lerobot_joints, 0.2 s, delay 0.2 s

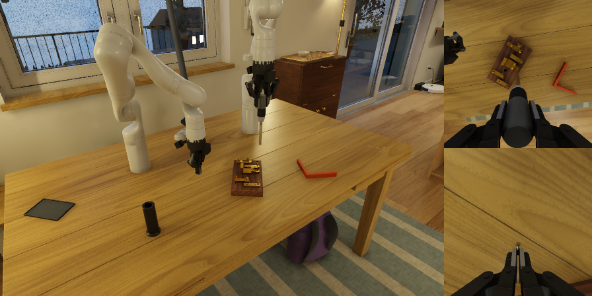R joints -14 47 -68 128 62 52 117, 330 -170 73, 1 -1 -100, -54 84 -1, 2. L joints 19 25 -26 70 10 86 146, 454 53 348, 1 -2 -100, 16 99 -1, 31. Camera 1186 -616 687, -73 49 -48, 57 82 -3
{"right_j1.pos": -13.8, "right_j2.pos": 47.4, "right_j3.pos": -68.3, "right_j4.pos": 127.9, "right_j5.pos": 62.1, "right_j6.pos": 51.7, "right_j7.pos": 116.9, "right_grip.pos": 2, "left_j1.pos": 19.2, "left_j2.pos": 24.7, "left_j3.pos": -25.9, "left_j4.pos": 70.1, "left_j5.pos": 10.5, "left_j6.pos": 86.2, "left_j7.pos": 145.5, "left_grip.pos": 36}

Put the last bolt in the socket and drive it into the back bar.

{"right_j1.pos": -15.0, "right_j2.pos": 42.2, "right_j3.pos": -66.5, "right_j4.pos": 126.9, "right_j5.pos": 54.6, "right_j6.pos": 49.3, "right_j7.pos": 101.5, "right_grip.pos": 0, "left_j1.pos": 19.2, "left_j2.pos": 24.7, "left_j3.pos": -25.9, "left_j4.pos": 70.0, "left_j5.pos": 10.5, "left_j6.pos": 86.4, "left_j7.pos": 145.5, "left_grip.pos": 0}
